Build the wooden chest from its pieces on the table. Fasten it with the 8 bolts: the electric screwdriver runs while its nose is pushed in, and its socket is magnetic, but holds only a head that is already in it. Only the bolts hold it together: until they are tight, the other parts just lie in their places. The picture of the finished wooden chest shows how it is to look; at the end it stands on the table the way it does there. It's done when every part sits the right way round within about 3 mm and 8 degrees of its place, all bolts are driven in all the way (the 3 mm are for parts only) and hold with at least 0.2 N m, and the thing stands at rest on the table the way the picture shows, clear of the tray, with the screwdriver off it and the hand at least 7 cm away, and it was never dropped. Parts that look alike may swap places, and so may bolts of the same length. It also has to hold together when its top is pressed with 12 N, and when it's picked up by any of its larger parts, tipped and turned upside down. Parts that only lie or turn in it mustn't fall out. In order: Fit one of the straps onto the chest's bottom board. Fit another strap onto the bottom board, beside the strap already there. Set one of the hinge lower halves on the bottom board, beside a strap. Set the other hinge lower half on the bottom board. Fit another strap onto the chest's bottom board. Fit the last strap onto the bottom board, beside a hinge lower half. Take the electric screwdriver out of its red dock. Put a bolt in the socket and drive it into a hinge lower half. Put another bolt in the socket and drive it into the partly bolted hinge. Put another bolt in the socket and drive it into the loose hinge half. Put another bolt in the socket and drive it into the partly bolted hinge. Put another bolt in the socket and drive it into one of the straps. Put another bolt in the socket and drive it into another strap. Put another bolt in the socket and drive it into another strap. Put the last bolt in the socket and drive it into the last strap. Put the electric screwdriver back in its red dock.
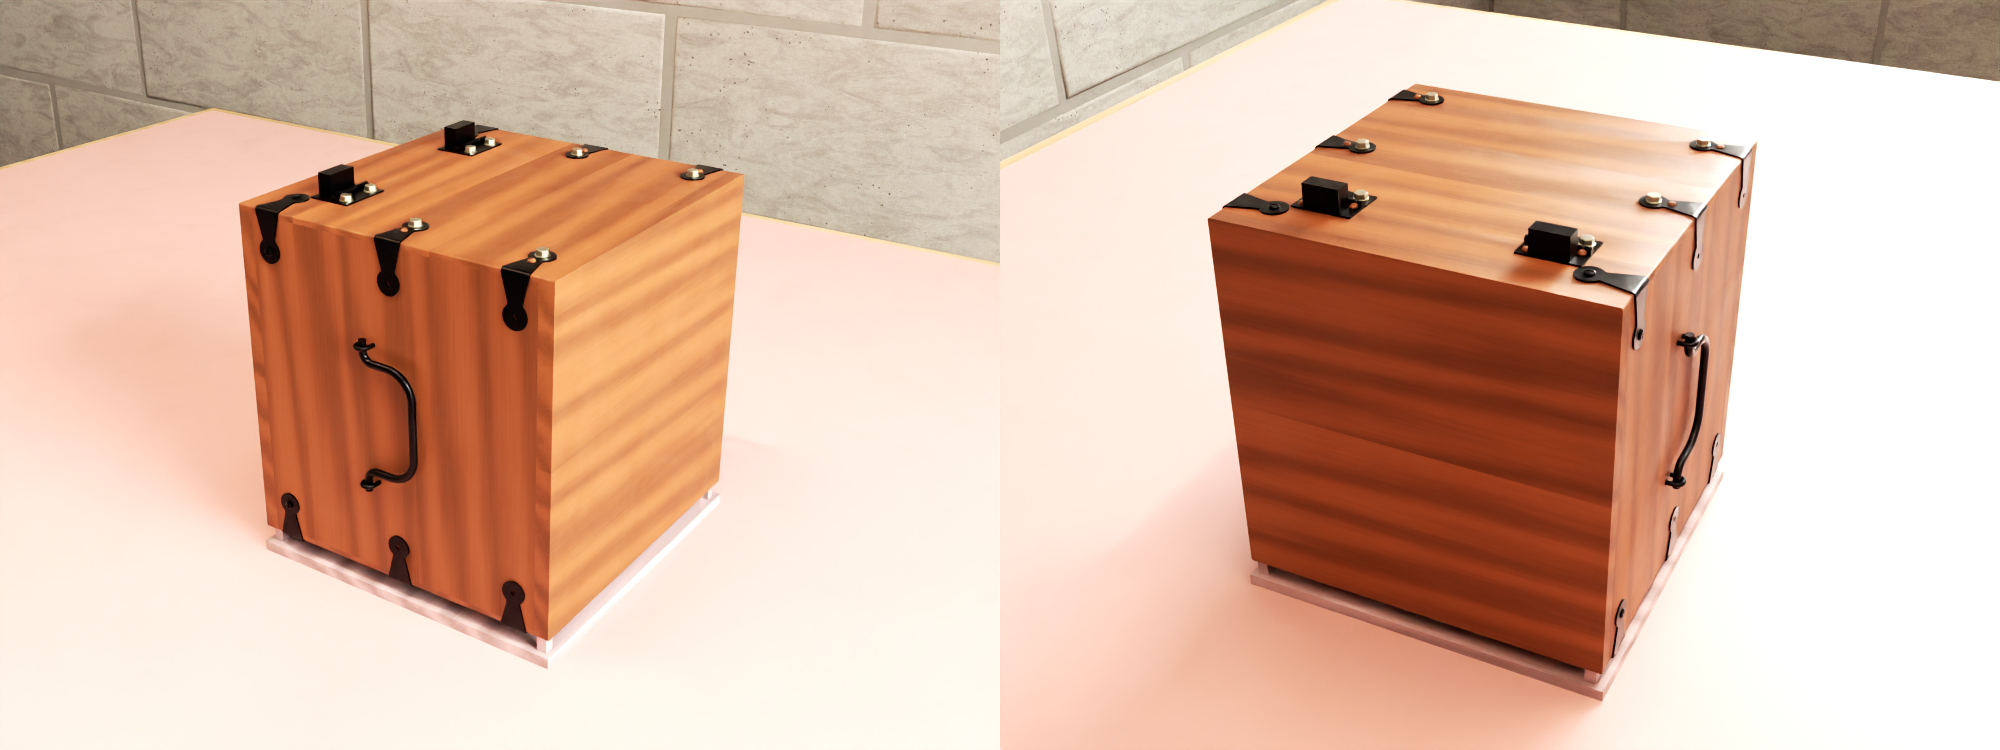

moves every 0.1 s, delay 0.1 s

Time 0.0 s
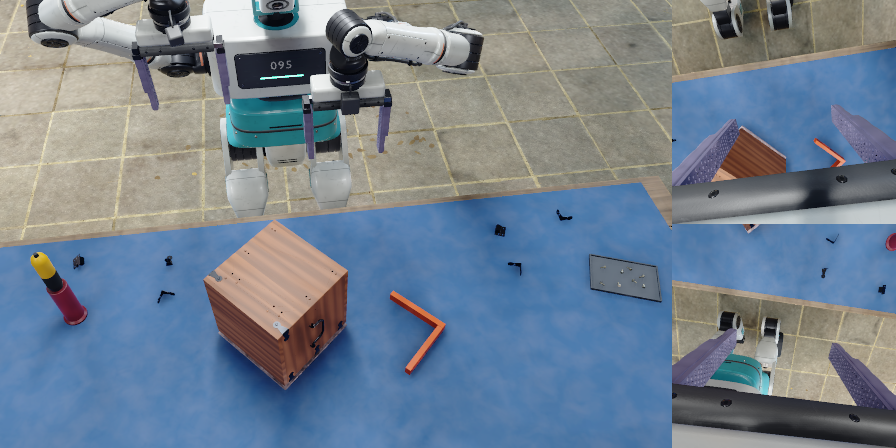C552 R428690477499600502401499486128e365659498 L504709462498600501599502514128e560675498

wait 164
R500497500 L500497500
R500491500e500491500 L500491500e500491500
R500485500e499484500 L500485500e501484500
R500481500e499479500 L500481500e501480500
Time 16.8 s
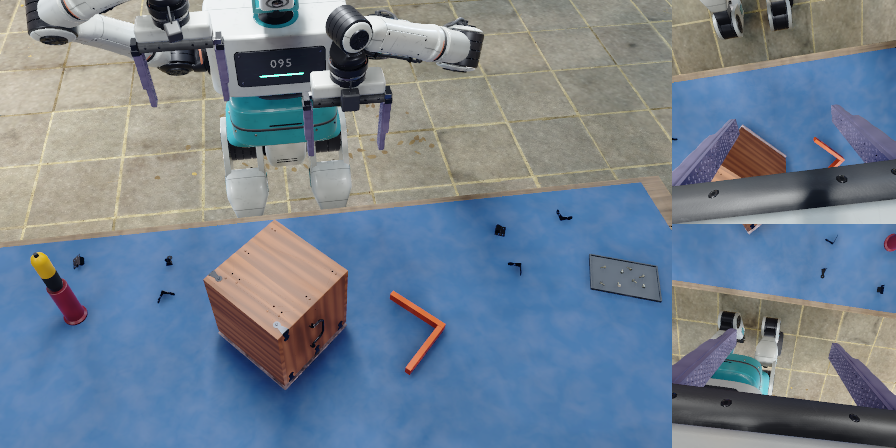C552 R428687477499600502401499486128e365658498 L504706462498600501599502514128e560673498

R500477500e500476500 L500477500e500476500
R500472500e500472500 L500472500e500472500
R500469501e499468499 L500469500e501469499
R500467500e498465498 L500467500e502466498
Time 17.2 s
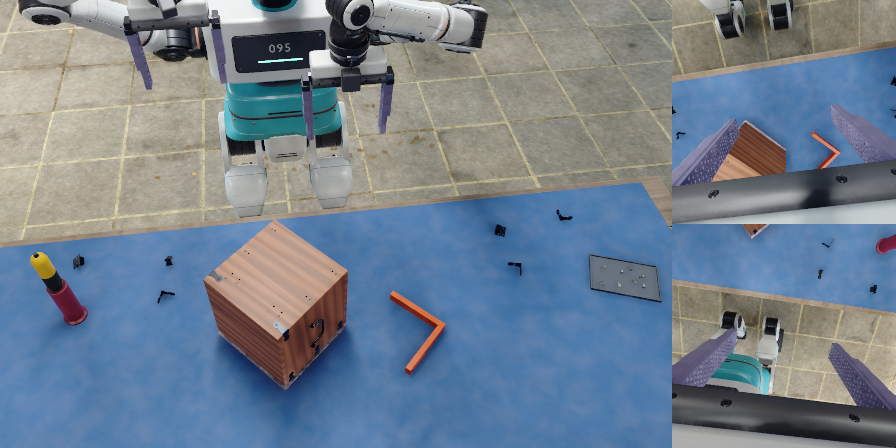C552 R428675477499600502401499486128e365647498 L504695462498600501599502514128e560663499

R500466500e497462497 L500466500e503464497
R500467500e495460494 L500466500e505463496
R500468500e493461490 L500468500e506463494
R500469500e492462486 L500470500e508465492
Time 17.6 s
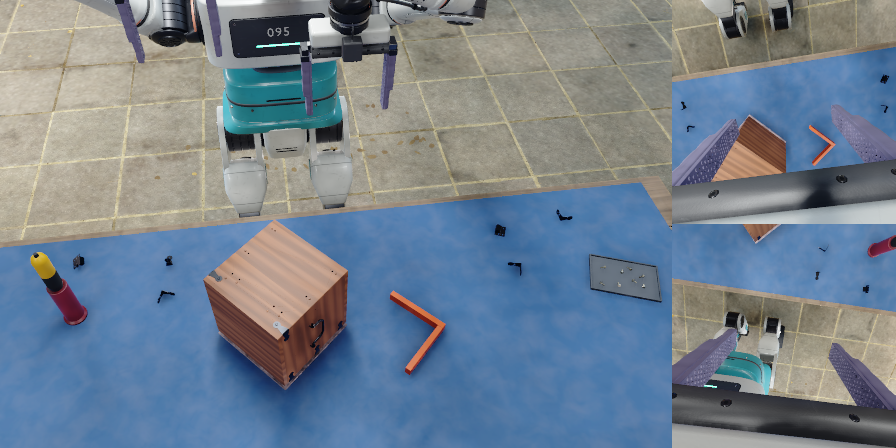C552 R428661477500600502401500486128e367634501 L504679462498600500599502514128e558648500

R500472500e491464483 L499474500e509468490
R499477500e490468481 L499478500e510471489
R499482500e489473480 L500483499e511475489
R499488500e489479480 L500488499e510481489
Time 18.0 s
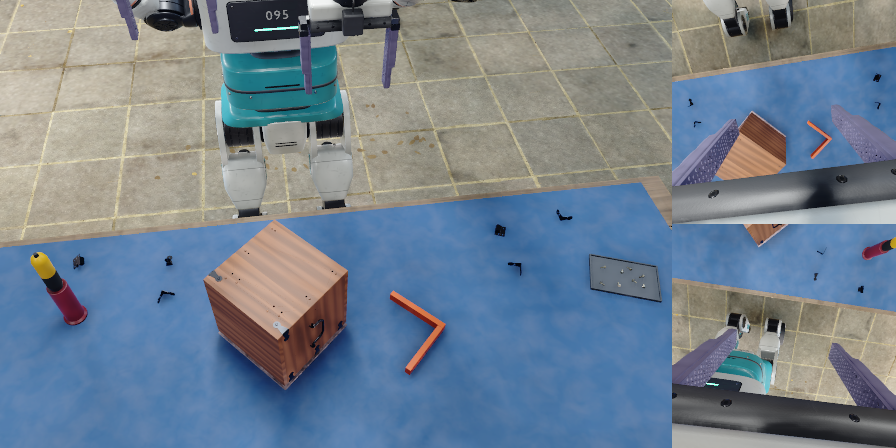C552 R428649477500600501401500486128e367622503 L504668463498600500599502514128e557637501

R500494500e491485482 Le509488490
Re492491487 Le508494492
L500500500
hold
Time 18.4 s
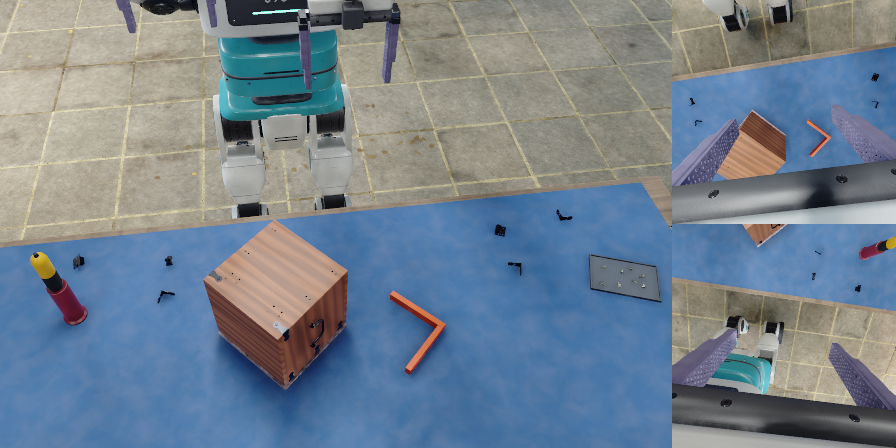C552 R428647477499600502401499486128e365617498 L504666462498600500599502514128e560632499

hold
hold
hold
B501500498
R497499501500501500500 L497500499500501500500 B505500488
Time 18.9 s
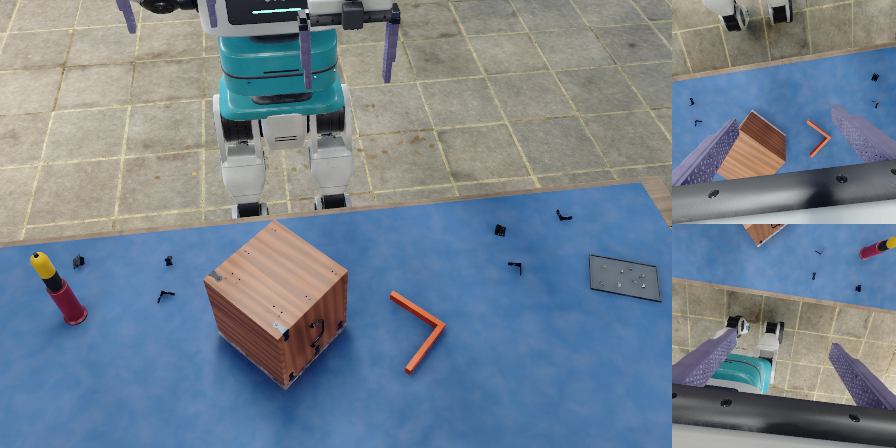C552 R428647477499600502401499486128e365617498 L504666462498600501599502514128e560632499

R492500503500503500500e493498509 L490500496500503500500 B512500473
R485501505500505500500 L482500492500505500500 B519499458
R482500507500506500500e487500515 L478500492500506500500 B525499446
R484500508500505500500e488499517 L479500494500505500500 B528498438
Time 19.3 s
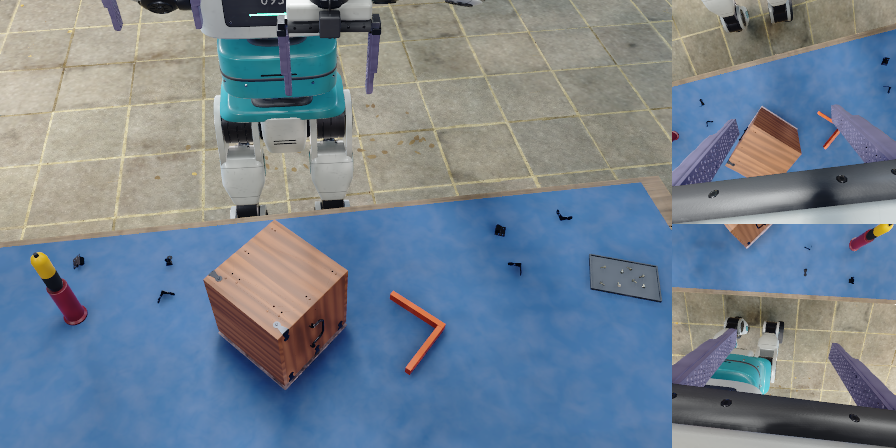C552 R419647477499600501400499498128e358617504 L493666454498600501600502502128e551632485

R489499508500504500500 L484500497500504500500 B530498433
R493500507501503500500e495500509 L489500499500503500500 B530498432
R497500503 L494500500 B528499436
R501499500500500500500 L501500500 B525499443
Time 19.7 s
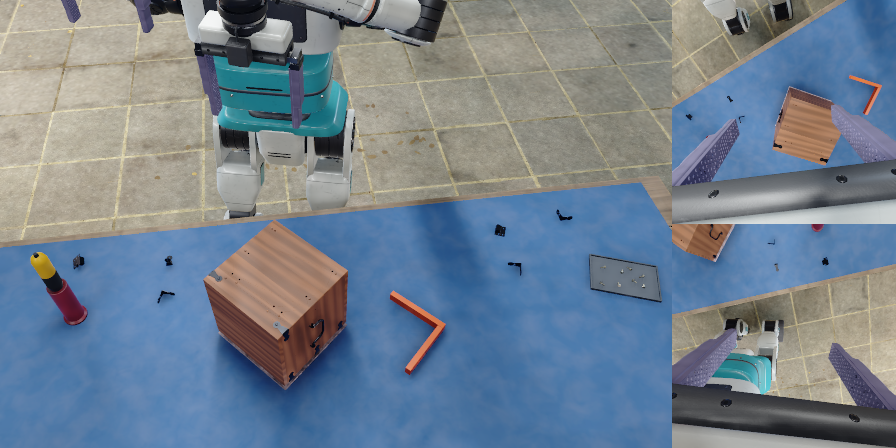C552 R398647479500600502403499524128e346617520 L463666436499600502597502475128e527631455

R504499497500498500500 L508499500499498500500 B521499454
R507500492500496500500e504500489 L513499499499496500500 B515499467
R510500488500495500500 L518500498500495500500 B507499483
R512499486500495501500e506499481 L523500499500495500500
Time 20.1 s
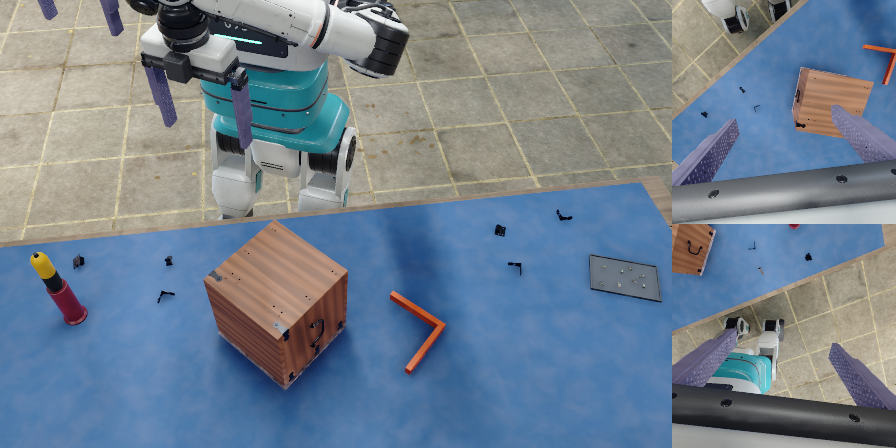C552 R388647478501600502407500536128e342617526 L447666428499600501593501464128e514631437

R513499488499495501500 L523499500500495501500
R510500491500496500500 L516499499500496501500
R504500494500498500500 L507500499
L502500500500499499500
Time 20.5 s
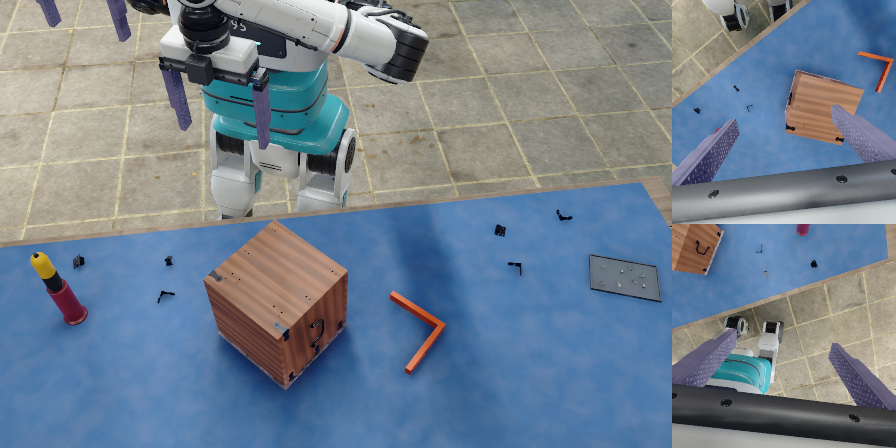C552 R393647473500600502404499529128e345616520 L455666427498600501595502470128e521632436

hold
Re498503497
hold
hold
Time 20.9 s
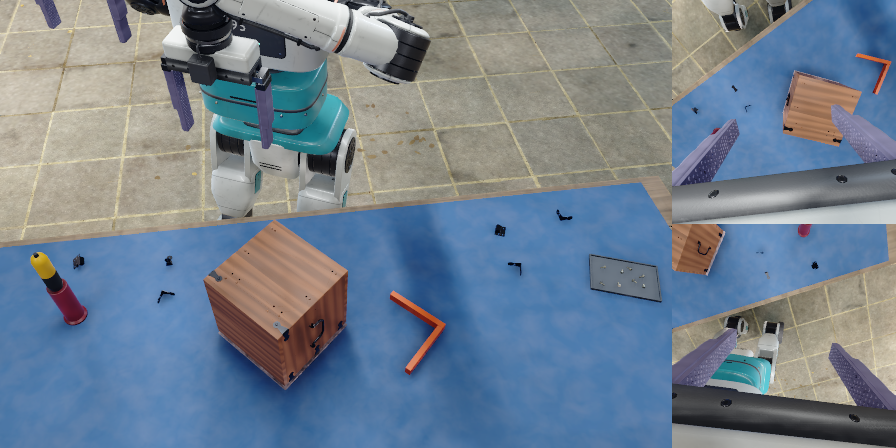C552 R393647472499600502404499529128e345616519 L456666427499600501596501471128e521632436

hold
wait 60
R500501500500500500460
R501506498500502500460e500498503
R501513496500504500460e500497506
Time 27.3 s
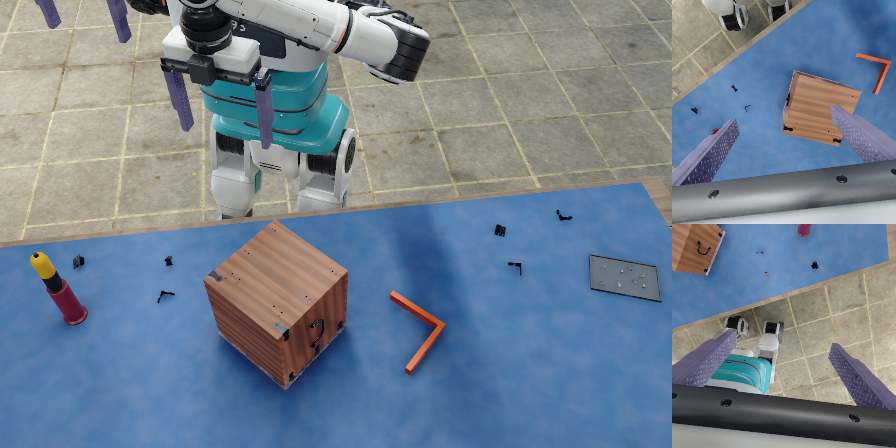C552 R393647472500600502404499529128e345616518 L456666427499600501596501471128e521632436

R503525492500508500500
R505537488500511500500e496506497
R506544485500513500460
R506546484499514499474
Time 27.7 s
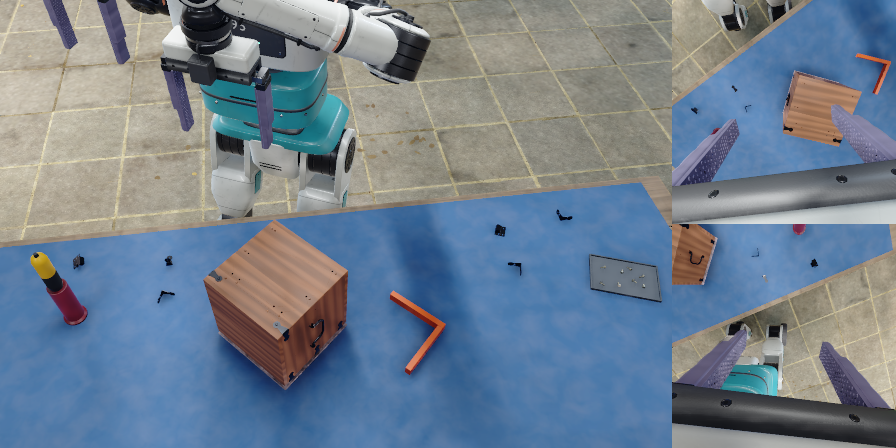C552 R394658469499600502408498540090e344617519 L456666427499600501596501471128e521632436

R506547483499514499500e497509489
R506546483499514500500
R506545483500513500500
R507545484500513499500
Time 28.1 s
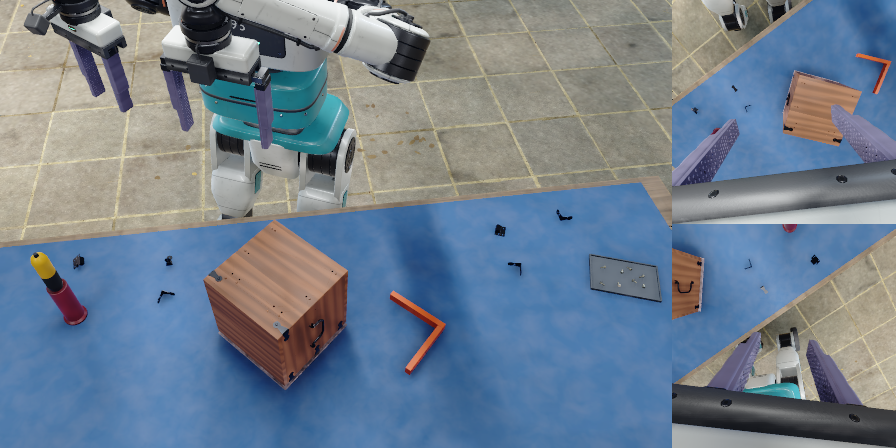C552 R397679461500600502419499559064e343621513 L456666427499600501596501471128e521632436

R506546484499513500500
R505547484499513500500
R506547484499513499500
R506546484499513499500
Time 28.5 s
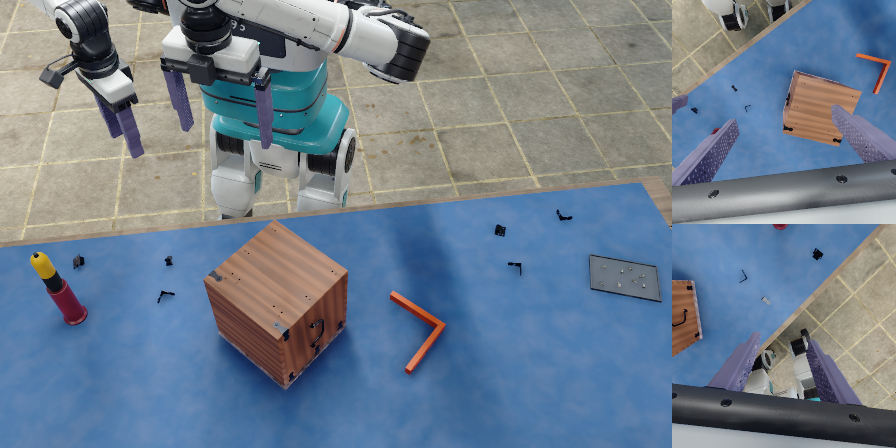C552 R400700454500600503433498574064e344626504 L456666427499600501596501471128e521632436

R505546484499513500500e509512479
R505546484499513500500
R505546484499513500500
R504547484499512500500
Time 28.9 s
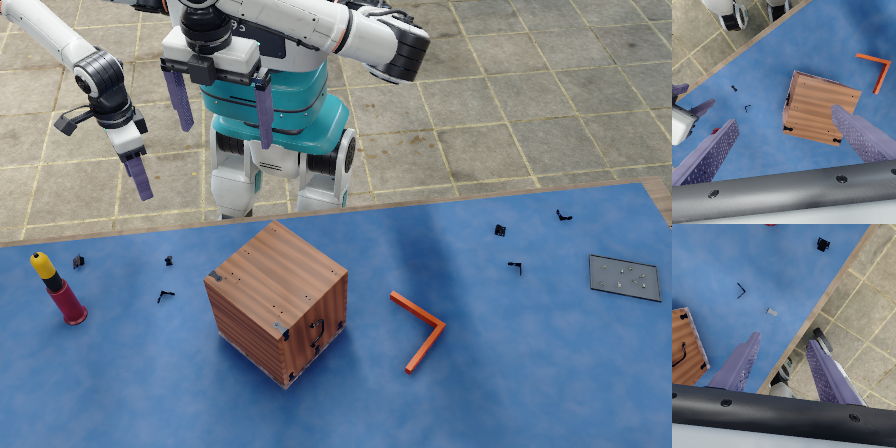C552 R402721447501600502449499586064e348633494 L456666427499600501596501471128e521632436

R504547485499511500500
R506547485499511500500e513521478
R505547487499510500500
R503546490499508500500
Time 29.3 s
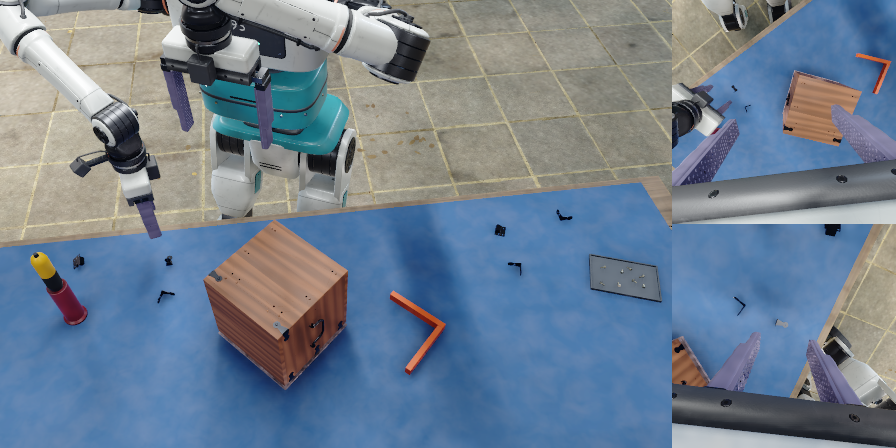C552 R404742441501600502466499594064e353643484 L456666427499600501596501471128e521632436

R501534494499505499500
R501519498
R500509500
R501504500500500500500
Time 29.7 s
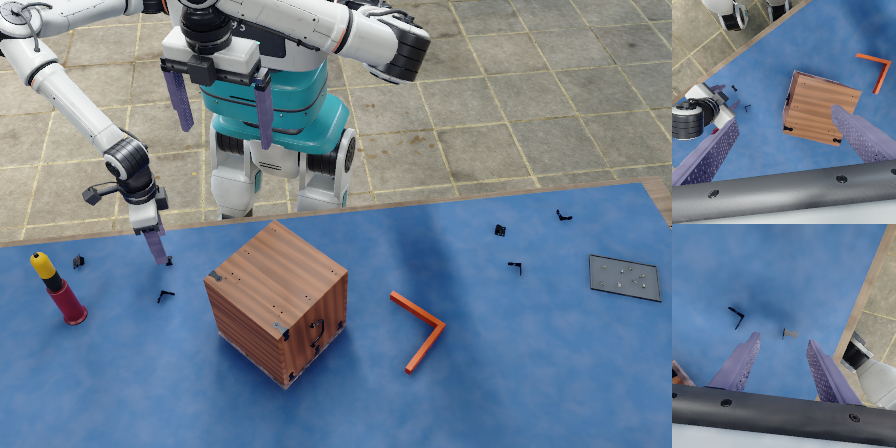C552 R405758438502600501474499597064e356652478 L456666427499600501596501471128e521632436

hold
hold
hold
hold
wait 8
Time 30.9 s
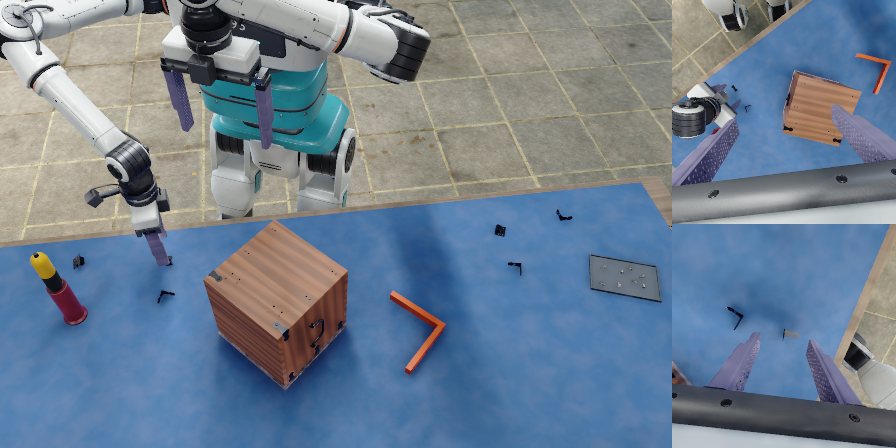C552 R406759438502600501474499597064e356652478 L456666427499600501596501471128e521632436

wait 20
R500501500500501500460
R501506500500504500460
R502512499500506500460
R501515499500505500500e500515498
R500514500500504500460
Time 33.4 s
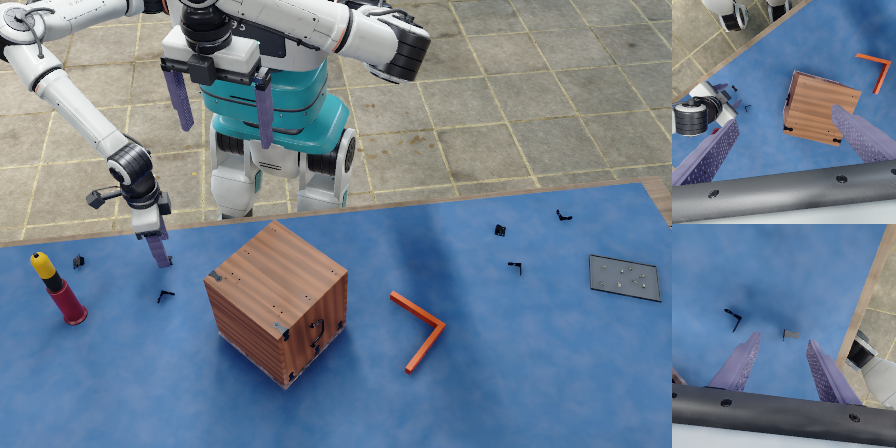C552 R406761438502600501479499598057e357654477 L456666427499600501596501471128e521632436

R500513501500502500481
R500511500
R500509500
R500506500
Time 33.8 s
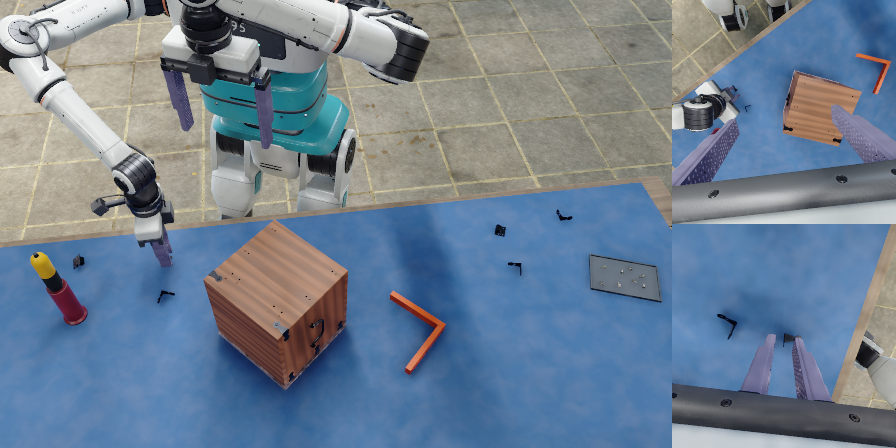C552 R406767438502600501482499598024e357659477 L456666427499600501596501471128e521632437

R501504500
R501503500
hold
hold
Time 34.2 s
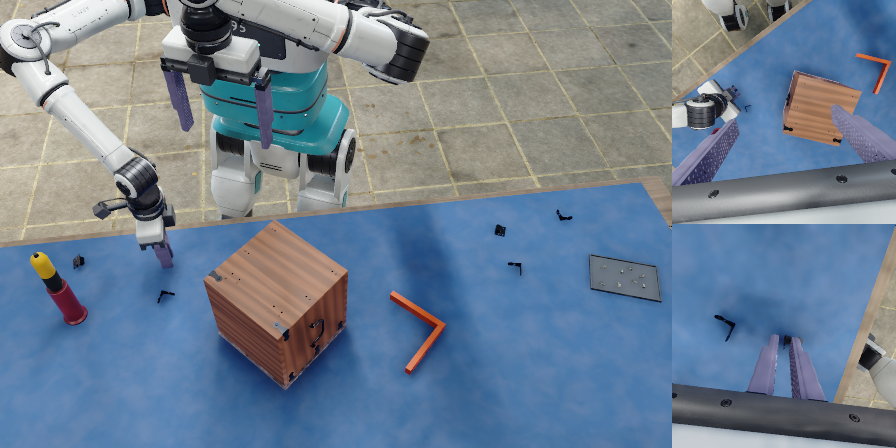C552 R406769438502600501482499598016e358660476 L456666427499600501596501471128e521633437

hold
hold
hold
R500500500500500500484
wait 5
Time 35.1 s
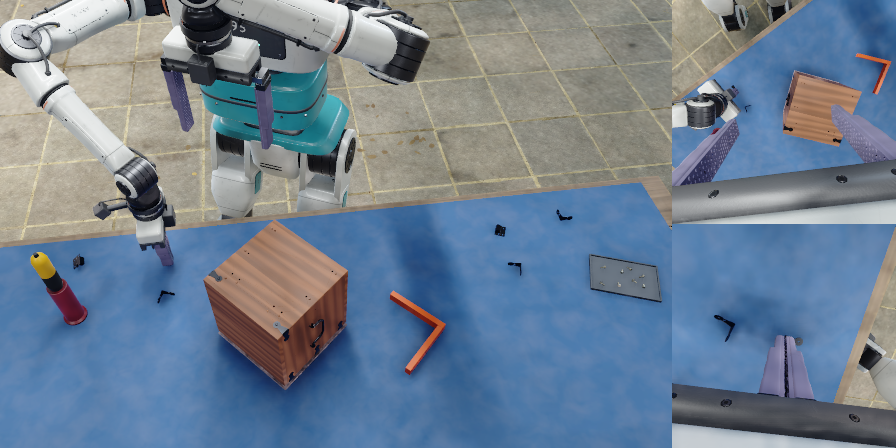C552 R406769438502600501482499598001e358660476 L456666427499600501596501471128e521633437

hold
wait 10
R500499500 L500501500500499500460
R500497500 L499504501502495503460e508497501
R500494500 L498509501505488506460e516496503
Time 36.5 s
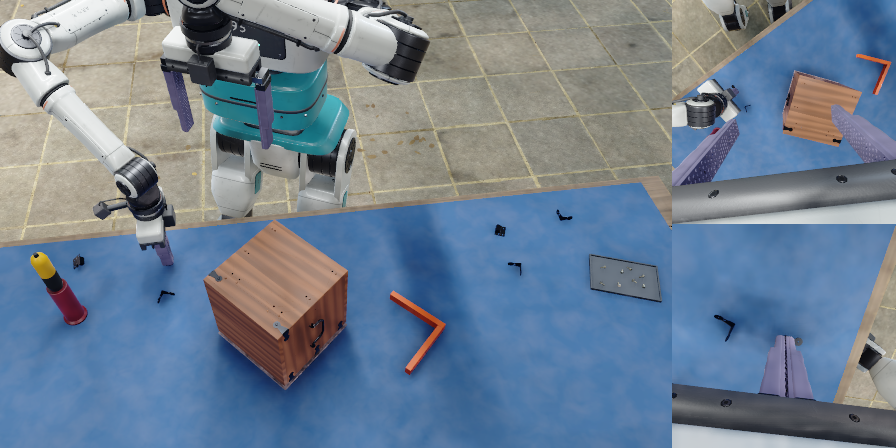C552 R406769438502600501482499598001e358660476 L455667427498600501596502472126e521633437

R501485500500499500500 L496517502509477510460e527501503
R502476500500498498500 L493524504515467514460
R505466500500494495500 L492527505520463515460e537524498
R509460501501488491500 L491528505523462514470
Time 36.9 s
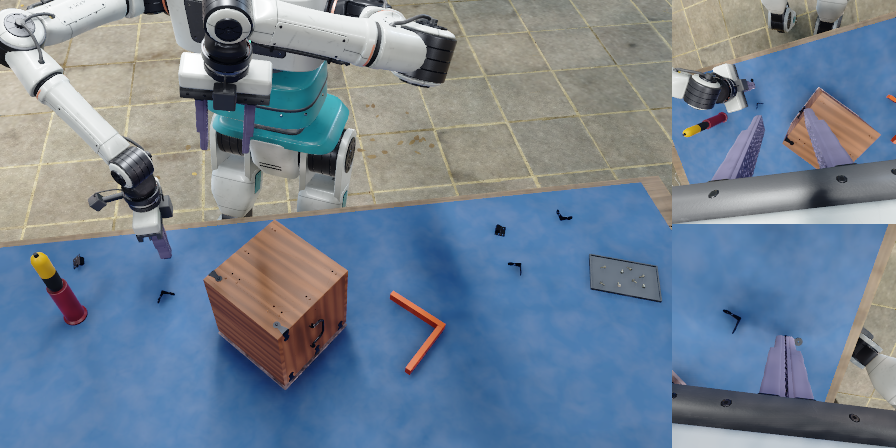C552 R407761438504600501479500598001e356656478 L452675429478597514597520514045e532634437

R513456501501485487500 L491528507526463512500e533536499
R515456502500483485500 L491528508529464510500
R517456502498481484500 L490528507532466508500
R519456501497480483500 L488528507534469506500
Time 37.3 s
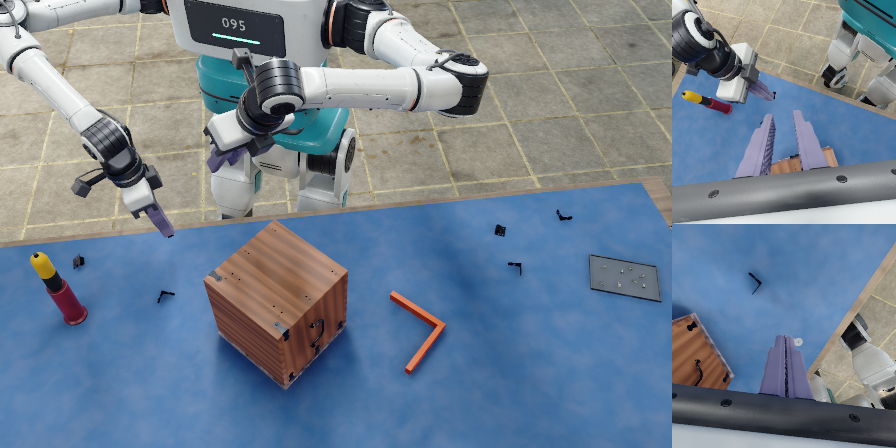C552 R413741438523597504457507590001e348652485 L448687431450581531569515571025e547649437

R519457501496480482500 L485530508537472505500
R518457501494480481500 L482531509537475504500
R518456501492479480500 L480529511529481502500
R519457502491480479500 L479523513519489501500e497516498
